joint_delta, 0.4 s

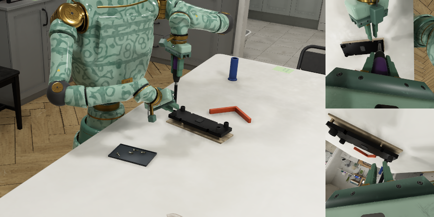R joints 49 33 -58 104 103 -63 109, 444 5 93, -2 83 -56, -74 -39 -55, 18. L joints 94 21 -77 112 135 -128 36, 410 44 225, 0 0 -100, -99 17 0, 31. Torso joints 279. Base. Camera 1615 -1150 851, -66 62 -42, 67 74 5

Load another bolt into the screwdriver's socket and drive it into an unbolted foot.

R557532467539479377305500 L472501496503466508490470 B500500500
